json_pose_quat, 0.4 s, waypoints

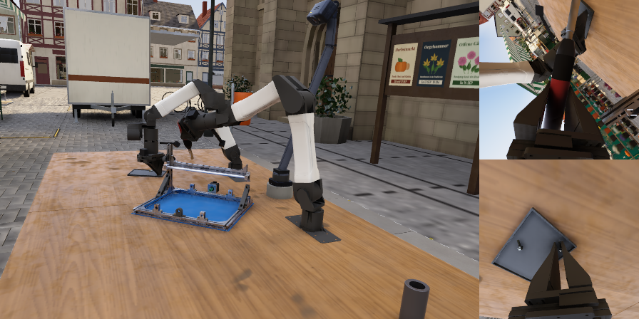R 382 -371 17, 0 0 -100, -53 85 0, 10. L 321 -182 208, 55 -81 -23, 54 55 -64, 31. Camera 655 1112 408, -39 -90 -21, -92 39 5
{"right": {"position": [0.382, -0.371, 0.017], "rotation": [0.002, 0.276, -0.961, 0.000], "gripper": 0.010}, "left": {"position": [0.321, -0.182, 0.208], "rotation": [0.413, 0.102, 0.777, -0.465], "gripper": 0.031}}

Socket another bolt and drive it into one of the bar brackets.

{"right": {"position": [0.382, -0.371, 0.015], "gripper": 0.000}, "left": {"position": [0.320, -0.182, 0.208], "gripper": 0.021}}
